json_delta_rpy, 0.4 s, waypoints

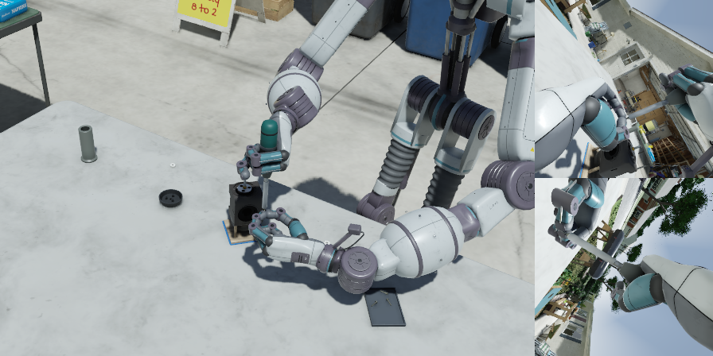R 791 51 326, 98 -17 0, 17 98 5, 0, tips 47 73 130, 29 46 86, 8 46 85. L 719 68 166, -17 -98 13, -98 18 4, 0, tips 24 -51 133, 28 -66 135, 9 -55 84. Base. Camera 1482 913 1112, -54 -59 -60, -76 64 5

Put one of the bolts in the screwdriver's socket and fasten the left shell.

{"right": {"position": {"x": -0.3, "y": 0.1, "z": 0.6}, "rotation": {"roll": 0.1, "pitch": 0.4, "yaw": 0.0}, "thumb": {"thumb_x": -1.1, "thumb_y": 4.4, "thumb_z": -2.1}, "index": {"index_x": 1.0, "index_y": 10.1, "index_z": -15.9}, "middle": {"middle_x": 0.9, "middle_y": 8.0, "middle_z": -11.0}}, "left": {"position": {"x": -1.1, "y": -0.5, "z": 5.7}, "rotation": {"roll": 0.0, "pitch": -0.1, "yaw": 0.0}, "thumb": {"thumb_x": 0.9, "thumb_y": -2.1, "thumb_z": -1.0}, "index": {"index_x": 1.0, "index_y": 2.9, "index_z": -1.7}, "middle": {"middle_x": 0.0, "middle_y": -0.5, "middle_z": 0.1}}}
